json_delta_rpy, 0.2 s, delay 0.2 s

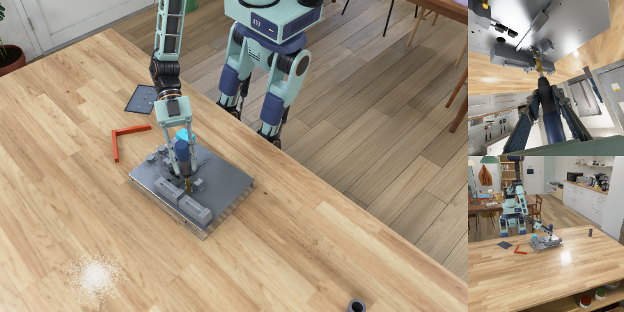R 630 311 923, 42 77 -48, -87 49 2, 29. Base. Camera 1014 910 1765, -45 -48 -75, -72 69 0

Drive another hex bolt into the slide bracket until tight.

{"arm": {"position": {"x": -2.9, "y": 0.2, "z": 0.1}, "grip": 0.00}}
